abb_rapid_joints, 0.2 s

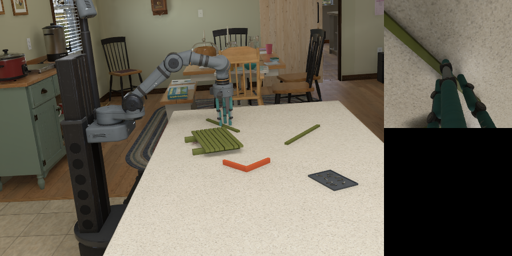R joints 21 -26 43 63 -26 88 -142, 660 -10 25, 0 -1 -100, 85 53 -1, 40. Torso joints 547. Base. Camera 728 -2238 631, -10 96 -27, 99 8 -8
MoveAbsJ [20.6,-26.4,42.9,63.0,-26.0,88.2,-142.0], vmax, fine, tool0;
g_MoveTo 40.0;
Set_torso [546.7];
Set_base [0.0,0.0,0.0];

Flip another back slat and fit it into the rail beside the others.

MoveAbsJ [20.9,-26.7,43.0,63.6,-25.6,87.3,-141.6], vmax, fine, tool0;
Set_base [0.0,-0.1,0.0];
